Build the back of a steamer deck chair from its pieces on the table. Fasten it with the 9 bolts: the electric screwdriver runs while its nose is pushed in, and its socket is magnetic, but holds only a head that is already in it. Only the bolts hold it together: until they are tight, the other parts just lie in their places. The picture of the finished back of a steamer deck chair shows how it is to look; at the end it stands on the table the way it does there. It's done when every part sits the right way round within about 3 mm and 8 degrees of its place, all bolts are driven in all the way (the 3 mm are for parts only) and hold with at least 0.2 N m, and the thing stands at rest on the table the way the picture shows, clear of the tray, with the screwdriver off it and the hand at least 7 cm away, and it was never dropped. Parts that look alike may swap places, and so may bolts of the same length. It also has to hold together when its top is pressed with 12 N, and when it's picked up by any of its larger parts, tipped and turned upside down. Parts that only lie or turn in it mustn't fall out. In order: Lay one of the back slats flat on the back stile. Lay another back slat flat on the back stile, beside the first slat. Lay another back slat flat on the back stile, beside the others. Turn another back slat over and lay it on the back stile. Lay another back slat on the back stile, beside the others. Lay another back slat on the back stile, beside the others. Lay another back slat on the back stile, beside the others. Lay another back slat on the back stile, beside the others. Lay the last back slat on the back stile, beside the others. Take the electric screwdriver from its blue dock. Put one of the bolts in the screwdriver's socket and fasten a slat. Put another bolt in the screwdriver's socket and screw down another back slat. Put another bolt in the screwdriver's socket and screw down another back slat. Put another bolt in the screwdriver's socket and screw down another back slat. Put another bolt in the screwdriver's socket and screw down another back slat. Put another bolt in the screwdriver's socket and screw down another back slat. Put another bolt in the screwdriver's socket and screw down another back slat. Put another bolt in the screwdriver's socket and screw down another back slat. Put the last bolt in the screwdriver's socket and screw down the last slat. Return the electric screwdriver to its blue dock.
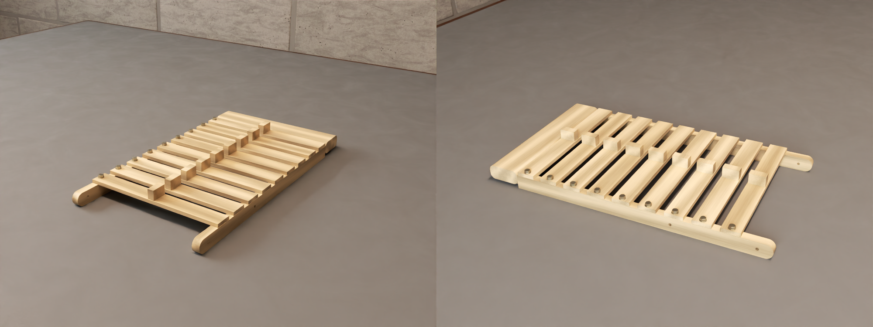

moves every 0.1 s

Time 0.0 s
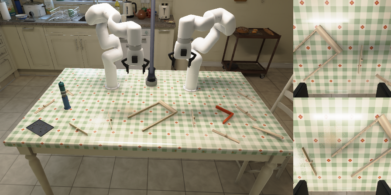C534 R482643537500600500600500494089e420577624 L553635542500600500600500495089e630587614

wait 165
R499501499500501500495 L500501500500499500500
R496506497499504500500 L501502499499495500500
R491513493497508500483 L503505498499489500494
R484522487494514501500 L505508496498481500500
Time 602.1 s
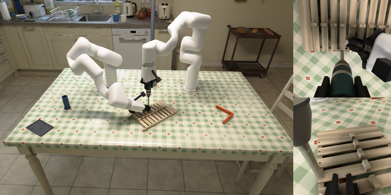C534 R502708531578550537543500410011e392615566 L503671541501600500423501437034e583578603

L501504500
hold
hold
hold
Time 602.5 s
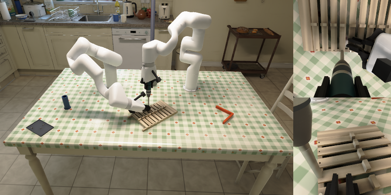C534 R502708531578550537543500410011e392615566 L503671541501600500423501437034e583578603

hold
L500504501
hold
hold
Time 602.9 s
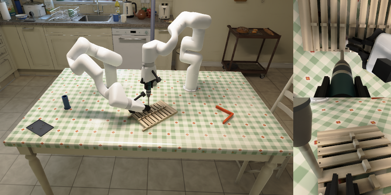C534 R502708531578550537543500410011e392615566 L503672541501600500423501437034e583578603

hold
L501504500
hold
hold
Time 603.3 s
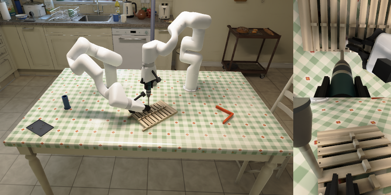C534 R502708531578550537543500410011e392615566 L503672541501600500423501437034e583578603

L500504500
hold
hold
L501504501
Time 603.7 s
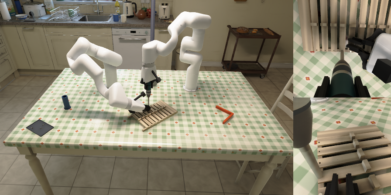C534 R502708531578550537543500410011e392615566 L503672541501600500423501437034e583578603

hold
hold
L500504500
hold
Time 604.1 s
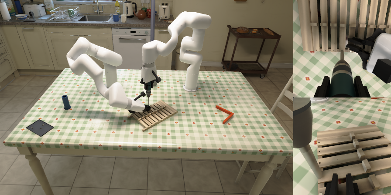C534 R502708531578550537543500410011e392615566 L503672541501600500423501437034e583578603

hold
hold
hold
L501504500
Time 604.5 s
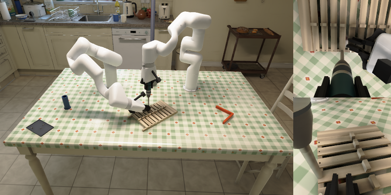C534 R502708531578550537543500410011e392615566 L503672541501600500423501437034e583578603

hold
hold
L500504500
hold
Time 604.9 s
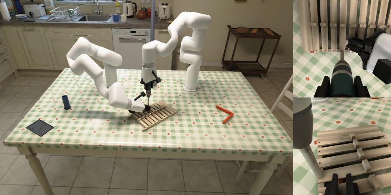C534 R502708531578550537543500410011e392615566 L503672541501600500423501437034e583578603

hold
hold
L501504501
hold
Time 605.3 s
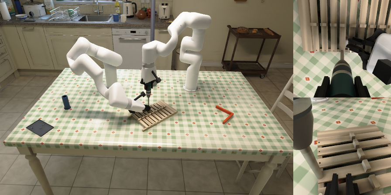C534 R502708531578550537543500410011e392615566 L503672541501600500423501437034e583578603

hold
hold
hold
hold
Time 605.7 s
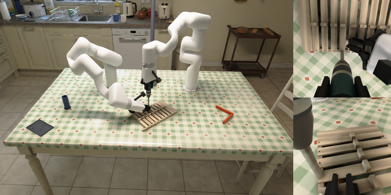C534 R502708531578550537543500410011e392615566 L503672541501600500423501436034e583578603

L500504500
hold
hold
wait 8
L500502500
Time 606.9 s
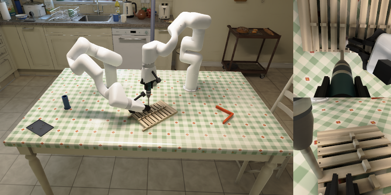C534 R502708531578550537543500410011e392615566 L503672541501600500423501437034e583578603

L500498500
L501495500
L501494500
L500491500
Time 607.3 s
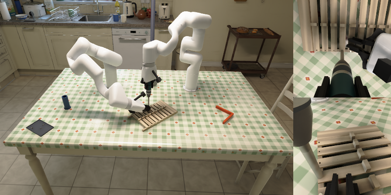C534 R502708531578550537543500410011e392615566 L503671542501600500423500437034e583577604

L499489500
L499489500
L500489500
R499500500 L499486499
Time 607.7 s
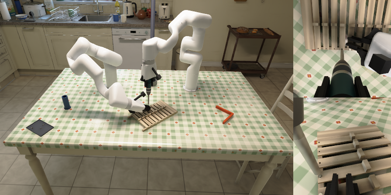C534 R502708531578550537543500410011e392615566 L503666541501600500423500437034e584577605

R499496500 L500488500
R498491500 L500490500
R498486499 L500493499
R498488499
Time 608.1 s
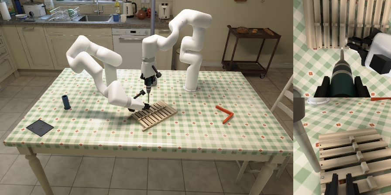C534 R501704531578550537542500409011e392612568 L503663541501600500423501437034e584577606

R499494499 L500499500
hold
hold
Re489512499 L500499500
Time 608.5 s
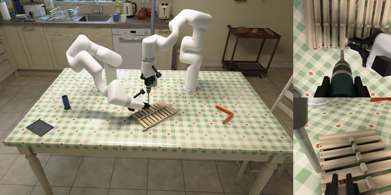C534 R501703531578551537543500410011e392611568 L503663541501600500423501437034e584577606

hold
hold
R501499500
hold
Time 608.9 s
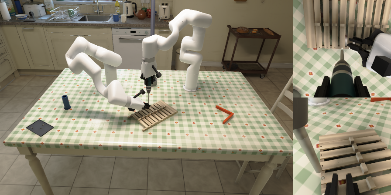C534 R501704531578550537543500409011e389614568 L503663541501600500423501437034e584577606

hold
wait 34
R497498499 L500498500
R492495497 L500496500
R483491492499501501500 L499492500
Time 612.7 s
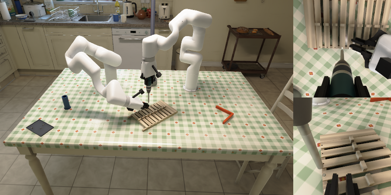C534 R498702530578551536542500409011e388614569 L503663541501600500423501437034e584577606

R474487490498503504500 L499487500
R465486487496505510500 L500483501
R459488486493508516500 L500481500
R455490485492511522500 L501482500
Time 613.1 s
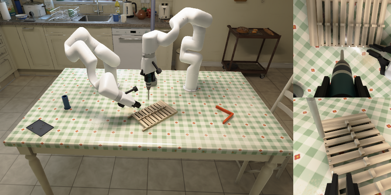C534 R482697524571567524533500405011e389601581 L503656542501600500423501437034e585577607

R452493484492513527500 L501482500500502500500
R452494485492514529500e554453543 L503484499500507500500
R449494484493515531500 L505487498500513500500
R452494486496515529500 L507493496500521500500
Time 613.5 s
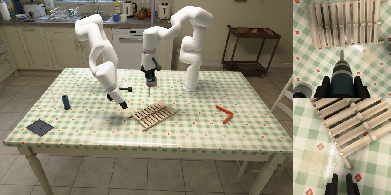C534 R461694518539592505512500401011e410582599 L505650541501600500415501448034e586577608

R455494487498517525500 L509497496500528500500
R457495488499522521500 L511499496500533500500
R462497490501527514500 L511499496500535501500
R468500493502530508500 L511500495500534500500
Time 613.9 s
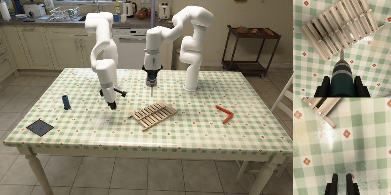C534 R444692514514599497477500403011e427578606 L509650539500600500400500494034e588577610

R469502495501533505500 L510501496500532500500
R472503497501535503500 L509506497501527500500
R473503497501534502500 L507509498500519500500
R471503497501535502500 L504510498500512500500
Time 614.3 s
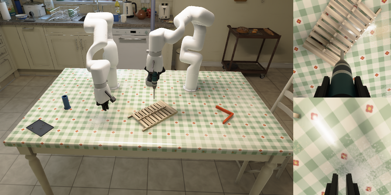C534 R431694513507600494433500426011e427578606 L512653538500600500404500529034e589577611

R473503497502534502500 L502509499500506500500
R472502496502535502500 L501506499
R472502496502535501500 L500502501
R473502495502535501500 L500500501
